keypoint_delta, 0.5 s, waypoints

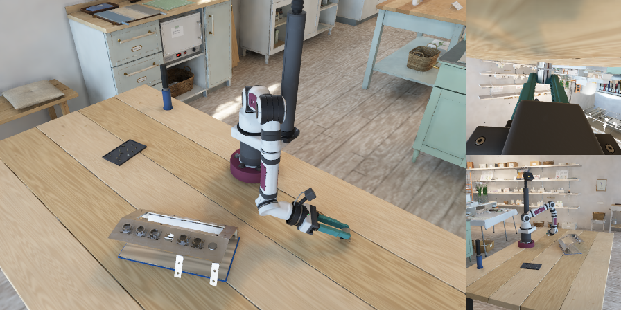R 322 809 731, 93 35 -9, 10 0 100, 22. Camera 850, 0 59 81, 100 0 0

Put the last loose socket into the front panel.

R512448481440591516440589496
